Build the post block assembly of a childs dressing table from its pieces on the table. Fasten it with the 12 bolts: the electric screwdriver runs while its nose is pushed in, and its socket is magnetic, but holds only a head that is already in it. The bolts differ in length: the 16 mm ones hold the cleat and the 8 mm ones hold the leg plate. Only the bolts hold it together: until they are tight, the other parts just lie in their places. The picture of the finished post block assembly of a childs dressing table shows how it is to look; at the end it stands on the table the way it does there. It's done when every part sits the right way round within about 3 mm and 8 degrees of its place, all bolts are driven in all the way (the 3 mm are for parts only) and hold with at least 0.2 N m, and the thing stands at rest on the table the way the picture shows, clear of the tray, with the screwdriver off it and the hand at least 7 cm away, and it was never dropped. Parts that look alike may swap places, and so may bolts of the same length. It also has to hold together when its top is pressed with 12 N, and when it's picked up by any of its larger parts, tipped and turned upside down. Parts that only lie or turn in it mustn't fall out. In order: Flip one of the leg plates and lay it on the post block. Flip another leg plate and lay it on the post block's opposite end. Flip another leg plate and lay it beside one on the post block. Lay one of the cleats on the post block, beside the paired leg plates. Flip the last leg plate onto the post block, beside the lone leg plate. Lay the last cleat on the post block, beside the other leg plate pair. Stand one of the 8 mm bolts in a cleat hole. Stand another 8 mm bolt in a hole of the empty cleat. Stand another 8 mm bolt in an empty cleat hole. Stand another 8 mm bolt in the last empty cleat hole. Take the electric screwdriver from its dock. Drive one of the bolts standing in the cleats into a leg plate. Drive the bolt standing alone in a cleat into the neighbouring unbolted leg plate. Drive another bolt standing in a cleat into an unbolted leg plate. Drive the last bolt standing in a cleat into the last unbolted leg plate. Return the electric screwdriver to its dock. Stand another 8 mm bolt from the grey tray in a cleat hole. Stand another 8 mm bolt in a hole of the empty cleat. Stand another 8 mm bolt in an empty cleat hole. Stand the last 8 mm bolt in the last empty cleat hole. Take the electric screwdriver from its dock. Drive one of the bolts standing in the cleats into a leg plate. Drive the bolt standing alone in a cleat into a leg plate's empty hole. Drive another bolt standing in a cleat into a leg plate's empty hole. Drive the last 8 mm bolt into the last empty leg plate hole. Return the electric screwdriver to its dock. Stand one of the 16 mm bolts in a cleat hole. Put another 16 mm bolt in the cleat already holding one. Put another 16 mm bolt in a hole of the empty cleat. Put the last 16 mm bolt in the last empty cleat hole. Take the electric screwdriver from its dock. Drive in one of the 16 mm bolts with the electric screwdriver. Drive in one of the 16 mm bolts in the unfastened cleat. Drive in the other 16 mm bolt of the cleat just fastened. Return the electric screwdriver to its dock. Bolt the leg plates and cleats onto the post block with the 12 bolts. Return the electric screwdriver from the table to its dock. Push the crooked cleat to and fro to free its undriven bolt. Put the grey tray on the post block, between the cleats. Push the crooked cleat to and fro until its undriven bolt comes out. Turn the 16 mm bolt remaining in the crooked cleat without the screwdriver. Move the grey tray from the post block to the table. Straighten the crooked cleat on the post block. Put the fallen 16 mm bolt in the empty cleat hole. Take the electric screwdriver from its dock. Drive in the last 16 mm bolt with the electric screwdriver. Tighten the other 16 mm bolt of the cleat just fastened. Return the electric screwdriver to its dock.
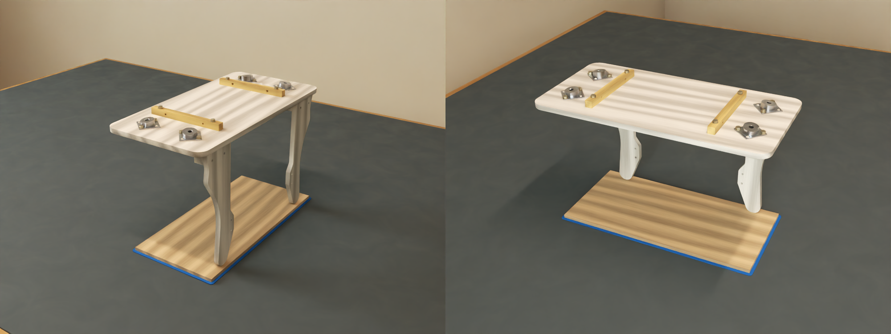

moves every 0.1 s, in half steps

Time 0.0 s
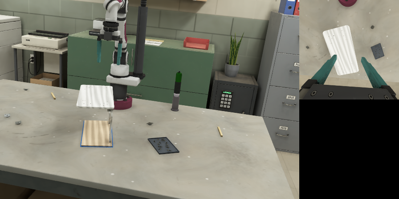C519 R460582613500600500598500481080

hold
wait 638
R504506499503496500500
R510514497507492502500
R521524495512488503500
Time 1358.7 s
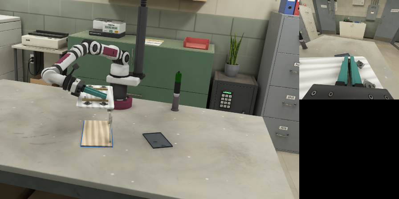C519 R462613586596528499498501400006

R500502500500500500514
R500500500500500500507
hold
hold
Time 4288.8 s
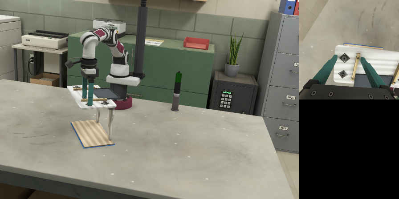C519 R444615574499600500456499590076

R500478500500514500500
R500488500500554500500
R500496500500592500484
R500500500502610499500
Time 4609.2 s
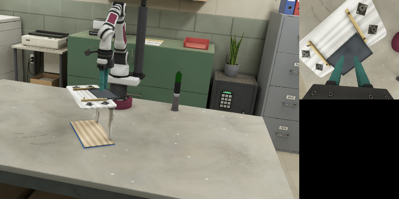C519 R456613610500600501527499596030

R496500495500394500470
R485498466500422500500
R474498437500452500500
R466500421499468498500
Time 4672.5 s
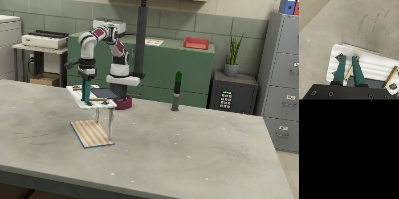C519 R442617576499600501441498581019

hold
hold
hold
hold
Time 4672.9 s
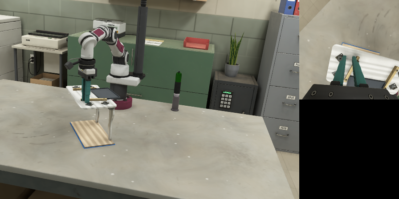C519 R442617576499600501441498581019

hold
hold
hold
hold
R498500501500498500491
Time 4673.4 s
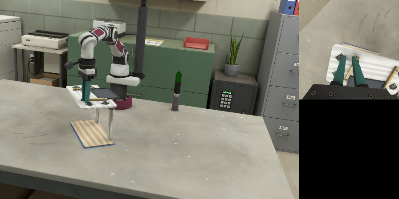C519 R442617576499600501441498581019

hold
hold
hold
R500498500
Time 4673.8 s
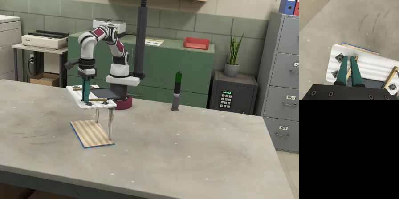C519 R441617576499600501441498581009

R500490500
R500482500
R500478500
R500482500500506500500
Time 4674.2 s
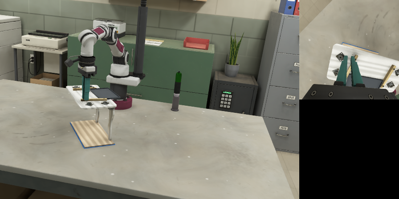C519 R442614576499600501441499581009

R500490500500524500500
R503498498500534500500
R511500492500522500500
R516500491500506500540
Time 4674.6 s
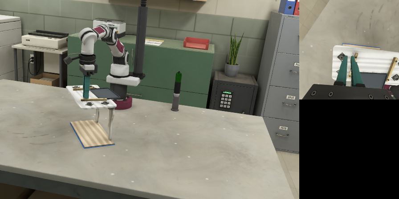C519 R442612576499600501455499589009

R509500496500500500540
R502500499500500500540
R500500500500500500540
R500500500500500500540
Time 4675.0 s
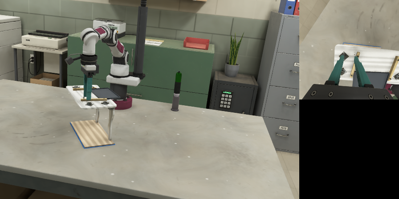C519 R444612575499600501455499589040

R500498500500500500540
hold
R500500500
hold
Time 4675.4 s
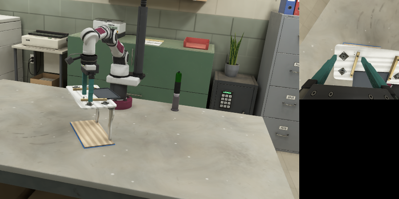C519 R444612575499600501455499589080

hold
R500504500
R500512500
R500520500
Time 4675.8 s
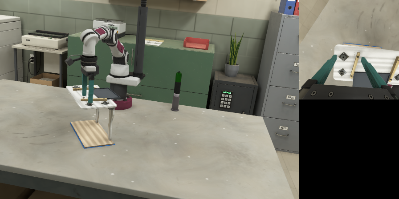C519 R444614575499600501455498589080

R500520500
R500516500
R500510500
R500508500
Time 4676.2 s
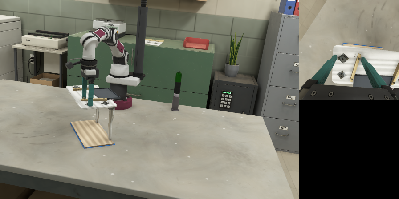C519 R444617575499600501455498589080

hold
hold
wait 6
R500500500500500500492
hold
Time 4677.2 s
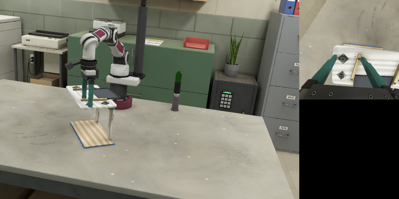C519 R444618575499600501455499589077

hold
hold
R500500500500500500483
hold
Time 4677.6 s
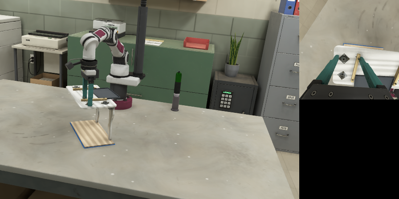C519 R444617575499600500455499589067

R498502501
R500502500
R500502500
hold
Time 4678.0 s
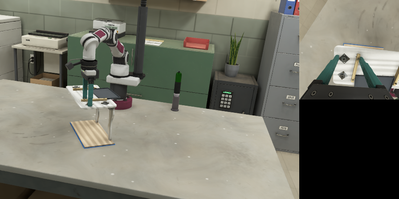C519 R444618574499600501455499590065

R499500498
hold
hold
hold
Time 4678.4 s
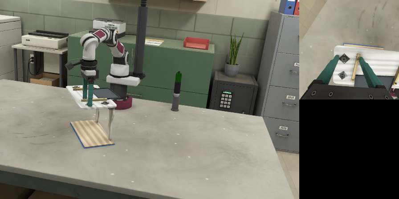C519 R444618574499600501456499590065

hold
hold
hold
hold
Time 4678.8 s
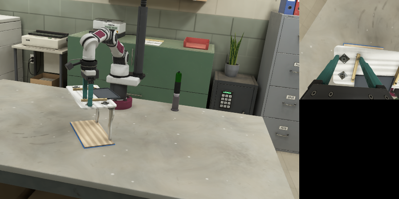C519 R444618574499600501456499590065

hold
hold
hold
R499500498500498500514
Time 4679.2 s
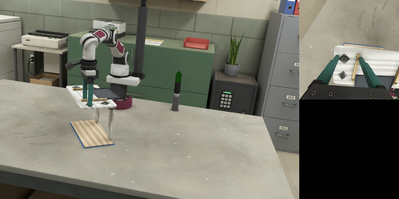C519 R444618574499600501456499590065

R499500498500498500511
hold
hold
R502498499
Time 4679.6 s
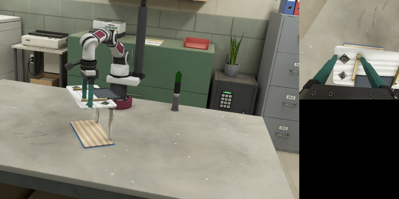C519 R444618574499600501455499589076

R503488500
R501480502
R500476500
R500480500500514500500
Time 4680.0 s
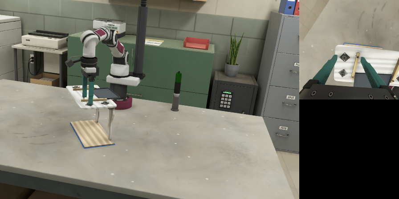C519 R444614574499600501455499589076

R500490500500554500500
R500496500500592500484
R500500500500610500500
R500500500500612500500
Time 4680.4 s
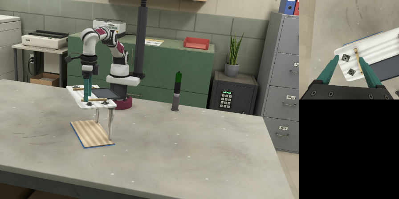C519 R444613574500600501509499600060

R500500500500612500500
R503500508500602500500
R513500535500568500500
R524500562500536500500
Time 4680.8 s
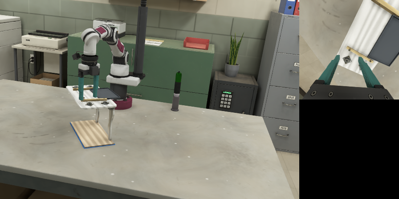C519 R445613577500600500570500571060

R531500579502522499500
R533498585502520499500
R533498585503520500500
R532498583503520500500
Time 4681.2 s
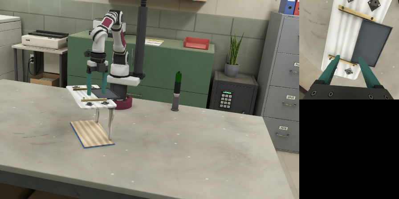C519 R451613594500600499581501559060

R532498583503522500500
R532500581503522498500
R521500555
R509500523503504500500
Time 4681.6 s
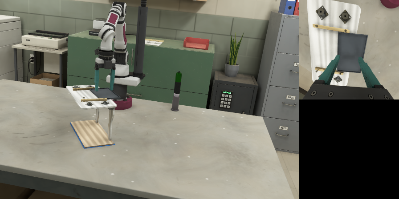C519 R457613608500600499588500548060

R502508506503500500500
R501516502
R498518501
R500514500
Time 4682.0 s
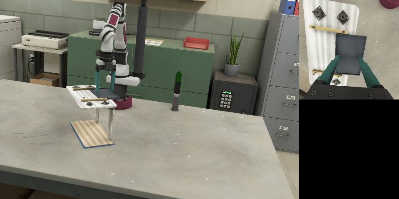C519 R457615610500600500588500548060

R500510500
R500508500
R500506500
hold
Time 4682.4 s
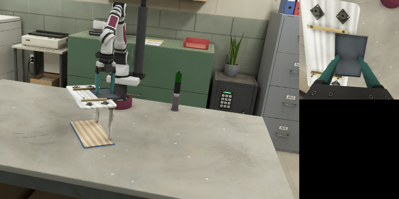C519 R457617610500600501588500548060

hold
hold
hold
hold
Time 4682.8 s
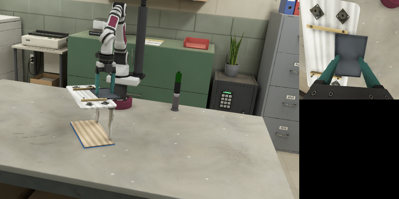C519 R457617610500600501588500548060

hold
hold
hold
hold
R498500501
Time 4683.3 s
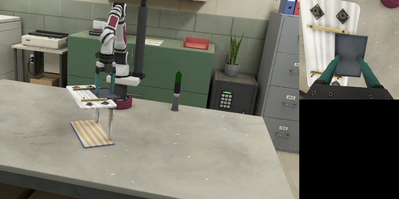C519 R457617610500600501588500548060

R498500501500500500520
hold
hold
R500500500
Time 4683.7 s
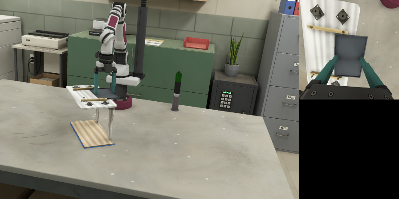C519 R457617610500600501588500548070

hold
hold
hold
hold
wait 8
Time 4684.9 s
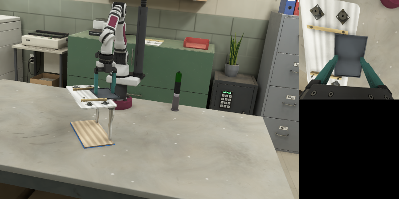C519 R457617610500600501588500548070

hold
hold
hold
hold
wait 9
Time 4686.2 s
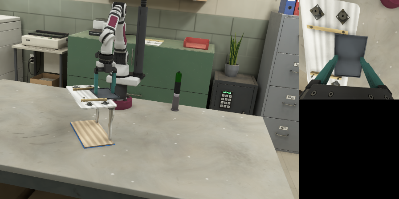C519 R457617610500600501588500548070

hold
hold
hold
hold
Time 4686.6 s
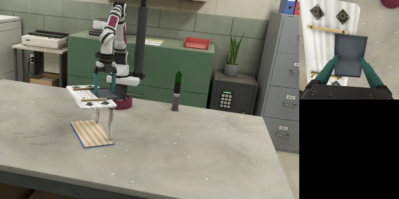C519 R457617610500600501588500548070

hold
hold
hold
hold
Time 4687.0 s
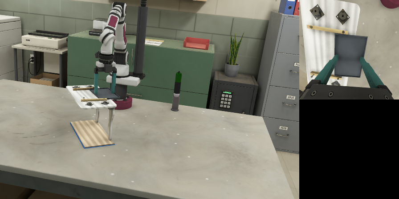C519 R457617610500600501588500548070

hold
hold
hold
hold
